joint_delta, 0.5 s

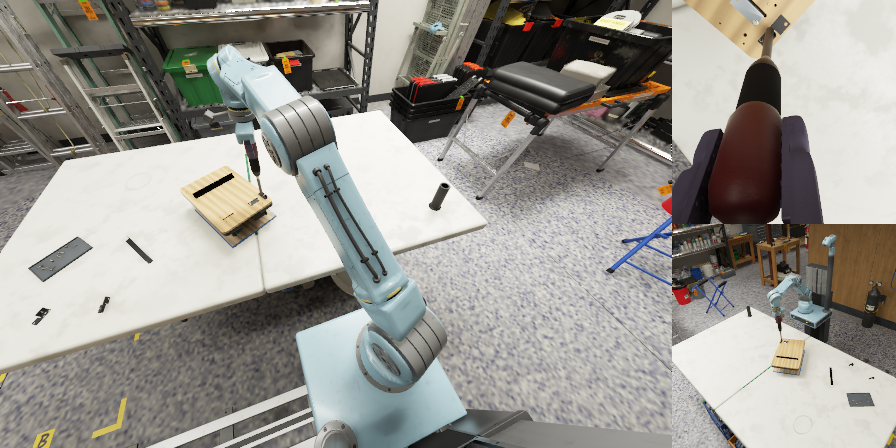R joints -21 42 -9 54 -21 98 79, 664 196 291, 3 6 -100, 100 -9 2, 34. Torso joints 452. Base. Camera 11 159 673, 59 -21 -78, -34 -94 0

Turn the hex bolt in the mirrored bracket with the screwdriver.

R454490380544597486947491
